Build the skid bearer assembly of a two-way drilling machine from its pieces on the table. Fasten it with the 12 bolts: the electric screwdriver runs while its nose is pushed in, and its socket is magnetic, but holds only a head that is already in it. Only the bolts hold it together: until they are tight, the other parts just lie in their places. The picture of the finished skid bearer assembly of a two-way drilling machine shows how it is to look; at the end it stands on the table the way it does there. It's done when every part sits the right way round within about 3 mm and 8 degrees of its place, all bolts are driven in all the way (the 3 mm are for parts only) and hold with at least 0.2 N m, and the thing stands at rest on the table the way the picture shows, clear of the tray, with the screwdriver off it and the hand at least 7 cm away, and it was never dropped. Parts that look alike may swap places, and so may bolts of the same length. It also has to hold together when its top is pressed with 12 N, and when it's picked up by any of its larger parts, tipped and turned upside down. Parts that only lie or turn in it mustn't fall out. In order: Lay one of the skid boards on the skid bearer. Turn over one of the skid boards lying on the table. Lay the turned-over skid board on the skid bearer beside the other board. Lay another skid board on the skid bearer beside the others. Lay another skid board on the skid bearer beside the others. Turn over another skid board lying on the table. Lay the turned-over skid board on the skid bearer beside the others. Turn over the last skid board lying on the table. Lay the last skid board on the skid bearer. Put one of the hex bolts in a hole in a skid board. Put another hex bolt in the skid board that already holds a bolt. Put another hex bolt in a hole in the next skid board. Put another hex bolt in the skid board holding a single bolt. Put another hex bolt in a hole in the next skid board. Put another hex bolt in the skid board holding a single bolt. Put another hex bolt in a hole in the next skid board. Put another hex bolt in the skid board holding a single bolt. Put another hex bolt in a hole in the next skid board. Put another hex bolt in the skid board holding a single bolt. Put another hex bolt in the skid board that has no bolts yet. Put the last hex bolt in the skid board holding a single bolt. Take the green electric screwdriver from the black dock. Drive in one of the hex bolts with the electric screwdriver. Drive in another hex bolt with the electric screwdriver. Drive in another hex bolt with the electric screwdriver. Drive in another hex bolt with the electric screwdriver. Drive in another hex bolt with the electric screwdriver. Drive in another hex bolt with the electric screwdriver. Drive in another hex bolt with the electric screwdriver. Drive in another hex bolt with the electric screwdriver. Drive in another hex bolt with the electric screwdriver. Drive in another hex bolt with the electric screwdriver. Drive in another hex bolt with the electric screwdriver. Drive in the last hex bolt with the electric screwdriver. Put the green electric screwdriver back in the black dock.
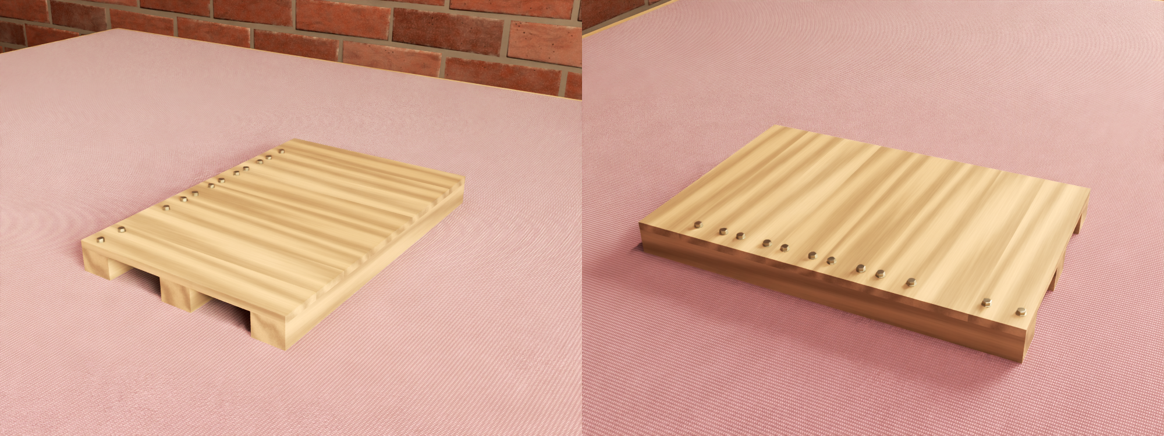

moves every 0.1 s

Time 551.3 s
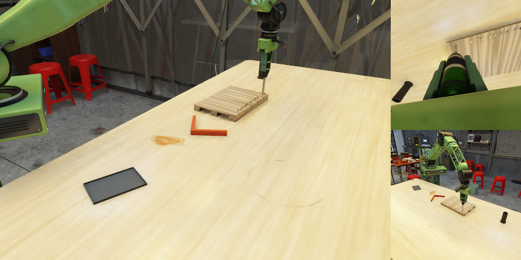C527 R580594573500600500440500420038e492471523

hold
hold
R499504500
hold
hold
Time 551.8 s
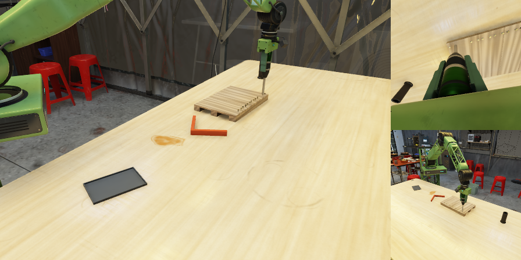C527 R580594573500600500440500420038e492471523

hold
R499504499
hold
hold
R499504500
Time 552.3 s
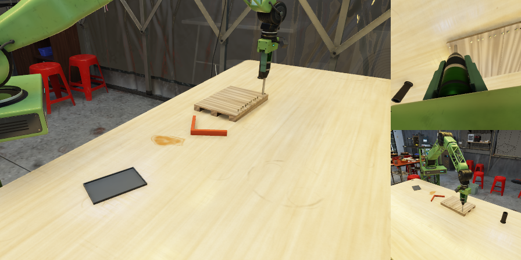C527 R580594573500600500440500420038e492471523

hold
hold
hold
hold
hold
